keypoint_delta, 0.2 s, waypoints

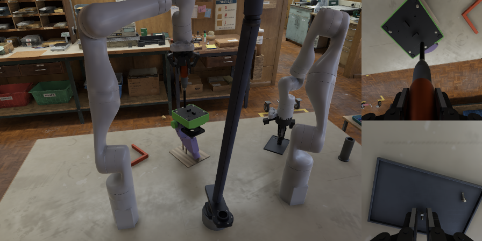R 488 774 1122, 1 100 0, 32 0 95, 11. L 2 369 1081, 2 95 33, -100 1 4, 34. Camera 813, -2 50 87, 100 3 0

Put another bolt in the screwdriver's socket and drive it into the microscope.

R512480497498500496501500505 L500501501534499499466500501
